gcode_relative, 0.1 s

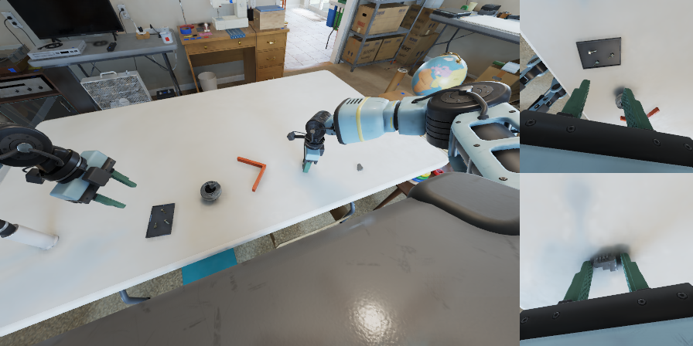R 540 -368 13, 0 0 -100, 88 -47 0, 44. L 510 236 174, 0 -26 -96, 88 -46 13, 50. Base. Head -20 53. Camera 166 -25 580, 56 -21 -80, -34 -94 0

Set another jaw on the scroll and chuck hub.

T1 G91 G1 X0.0 Y0.0 Z0.0 A0.0 B0.0 C0.0 S4.0
